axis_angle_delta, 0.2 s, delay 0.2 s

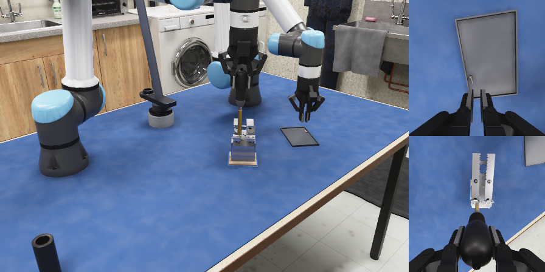R 438 -19 280, -4 3 -100, 71 71 -1, 35. L 429 335 68, 1 0 -100, -69 -72 -1, 10. Camera 1119 -760 592, -68 59 -44, 67 75 -1

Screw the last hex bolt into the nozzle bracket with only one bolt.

right position: 0.0 0.0 -0.2; gripper: 0.0
left position: 0.0 0.0 0.0; rotation: 0.23 0.97 0.02 0.1
